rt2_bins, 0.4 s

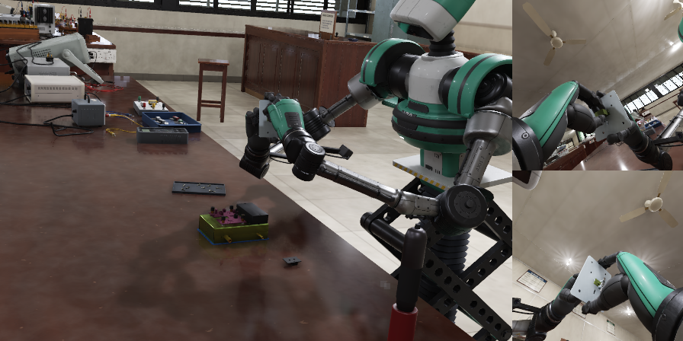R 498 -17 264, 20 94 29, -3 -29 96, 85, tips 15 -4 125, 23 100 126, 6 94 126, -10 42 57, -21 41 52. L 500 2 271, 0 -96 -26, 0 26 -96, 7, tips 15 -34 124, 23 -56 126, 6 -57 126, -10 -43 56, -22 -42 51. Base. Camera 1100 1374 540, -36 -89 -26, -93 36 8

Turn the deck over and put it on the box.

0 128 128 128 128 128 128 69 128 128 128 128 128 128 128 128 128 128 128 128 128 128 128 128 128 128 128 128 128 229 126 142 132 129 119 131 129 120 131 128 128 128 128 128 128 128 128 128
